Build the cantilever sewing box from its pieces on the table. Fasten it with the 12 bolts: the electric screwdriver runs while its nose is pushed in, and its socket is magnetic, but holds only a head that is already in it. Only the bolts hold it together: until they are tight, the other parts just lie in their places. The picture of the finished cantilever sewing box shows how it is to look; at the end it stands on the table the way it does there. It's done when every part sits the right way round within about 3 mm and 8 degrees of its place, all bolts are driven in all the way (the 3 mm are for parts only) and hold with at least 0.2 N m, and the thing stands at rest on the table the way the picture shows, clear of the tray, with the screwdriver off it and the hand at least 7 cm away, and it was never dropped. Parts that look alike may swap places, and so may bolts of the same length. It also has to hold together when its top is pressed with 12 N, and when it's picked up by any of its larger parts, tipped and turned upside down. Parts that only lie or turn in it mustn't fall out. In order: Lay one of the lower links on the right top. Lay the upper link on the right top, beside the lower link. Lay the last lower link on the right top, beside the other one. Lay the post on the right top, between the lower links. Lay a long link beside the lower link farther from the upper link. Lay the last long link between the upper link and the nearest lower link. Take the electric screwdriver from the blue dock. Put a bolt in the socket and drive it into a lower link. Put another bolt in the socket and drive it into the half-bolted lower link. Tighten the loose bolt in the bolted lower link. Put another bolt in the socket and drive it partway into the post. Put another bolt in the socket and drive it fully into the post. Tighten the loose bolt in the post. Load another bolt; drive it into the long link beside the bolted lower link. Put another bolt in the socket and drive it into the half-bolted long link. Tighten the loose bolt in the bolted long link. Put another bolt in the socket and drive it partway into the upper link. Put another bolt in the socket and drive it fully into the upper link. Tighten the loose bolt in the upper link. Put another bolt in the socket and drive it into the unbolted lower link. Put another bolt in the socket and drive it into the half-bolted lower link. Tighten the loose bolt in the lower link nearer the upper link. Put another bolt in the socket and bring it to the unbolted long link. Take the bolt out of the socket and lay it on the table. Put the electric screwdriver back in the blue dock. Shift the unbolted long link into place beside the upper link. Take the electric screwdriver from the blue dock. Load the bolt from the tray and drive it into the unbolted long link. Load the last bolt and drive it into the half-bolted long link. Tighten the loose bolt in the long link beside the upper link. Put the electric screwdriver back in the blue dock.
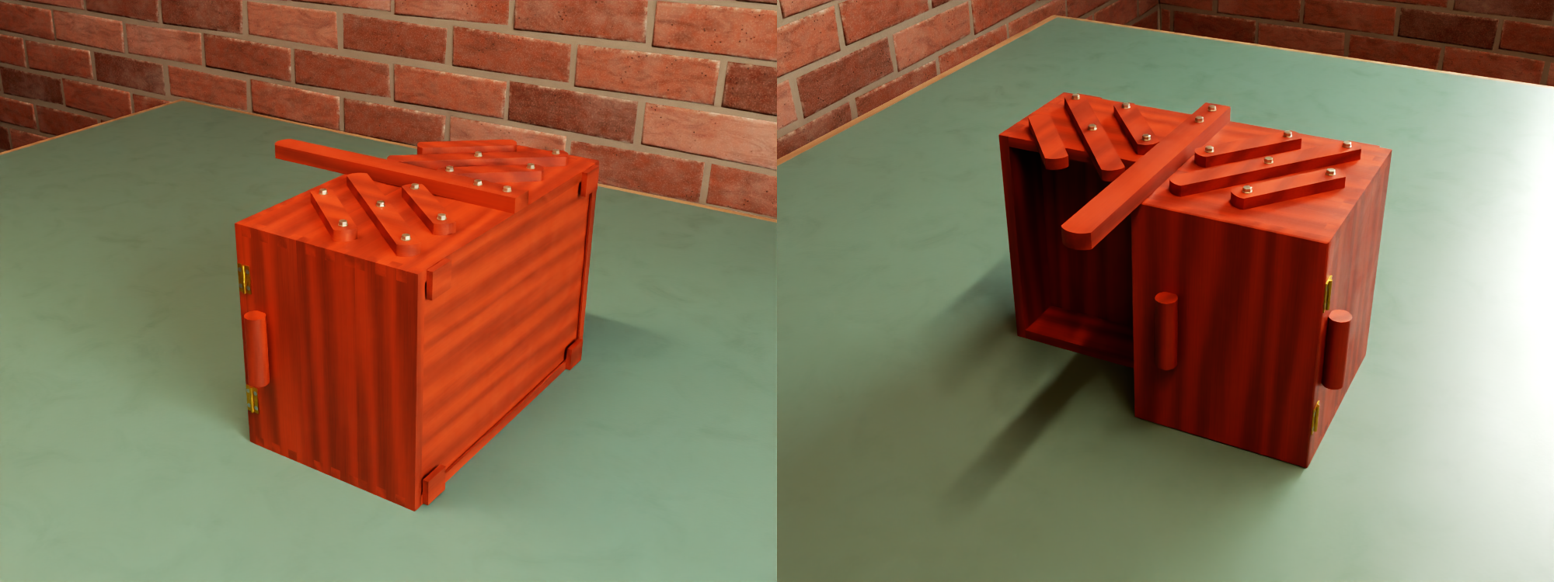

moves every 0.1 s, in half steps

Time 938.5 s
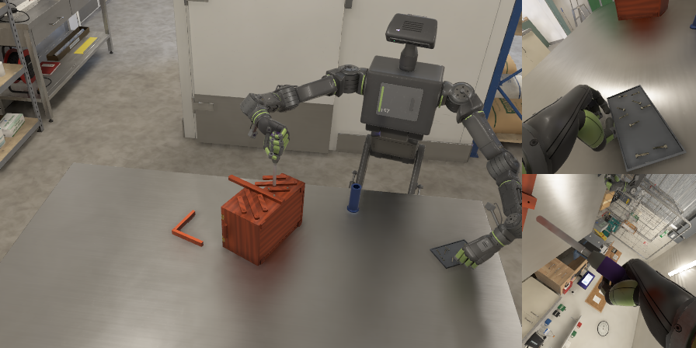C537 R510731586482516403598514484000t536563603i520536570m506535570r491532565l479538554e525742698 L676828572488596527591500542001t518465606i519441608m506457574r490460566l479461559e721777639

Rr499511487
hold
hold
Rl501499500
hold
Rm499509489
Rr498511487
hold
hold
hold
Rm500509489l500501499
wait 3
Rl501500500
hold
Rr499511488
hold
hold
Rl501500501
hold
Rm501509489
hold
Rr500511488
hold
Rm500509489
hold
hold
Rr499511487
hold
hold
Rm499509489
hold
Rr498511487
hold
hold
Rl501499500
L501498504
Rm500509489 L499500506
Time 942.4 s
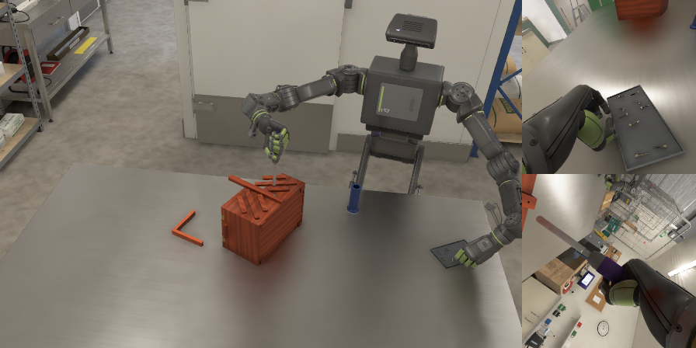C537 R510731586482516403598514484000t536563603i520536570m505535570r491531565l479538554e525742698 L676828572488596527591500542001t518465606i519441608m506457574r490460566l479461559e721777639

L499502508498500501500
Rl501500500 L498502510
L498502510500500503500
Rr499511487 L498502510498500504500
L497504513
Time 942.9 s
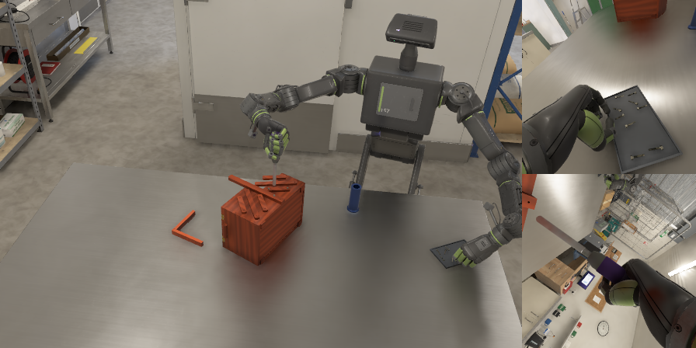C537 R510731586482516403598514484000t536563603i520536570m505535569r491531565l479537554e525742698 L675830574486596526591503541001t518465606i519441608m506457574r490460566l479461559e723779641

L497504513500500503500
Rl500501500 L498504510500500503500
L498504510497500503500
L496504511497500503500
L496504511
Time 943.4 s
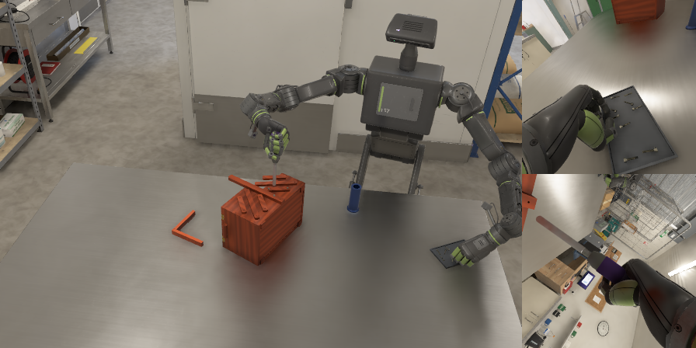C537 R510731586482516403598514484000t536563603i520536570m505535570r491531565l479538554e525742698 L674831577484596524591505541001t518465606i519441608m506457574r490460566l479461559e725781644

L498504510500500503500
Rm501509489 L498504507
L501508504
Rr500511488 L500508503
L500504503
